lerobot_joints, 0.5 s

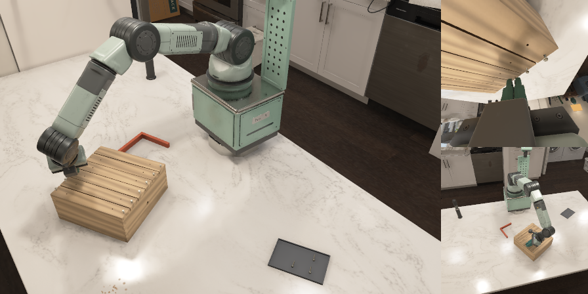R joints -6 66 5 65 -37 72 -46, 570 -56 131, -19 -54 -82, 96 -29 -3, 6. Camera 762 914 913, -48 -62 -62, -79 61 0
{"j1.pos": -6.1, "j2.pos": 66.0, "j3.pos": 5.4, "j4.pos": 64.8, "j5.pos": -37.4, "j6.pos": 72.5, "j7.pos": -45.6, "grip.pos": 6}

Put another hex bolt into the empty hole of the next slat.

{"j1.pos": -6.2, "j2.pos": 66.9, "j3.pos": 5.3, "j4.pos": 63.9, "j5.pos": -37.5, "j6.pos": 72.4, "j7.pos": -45.6, "grip.pos": 0}
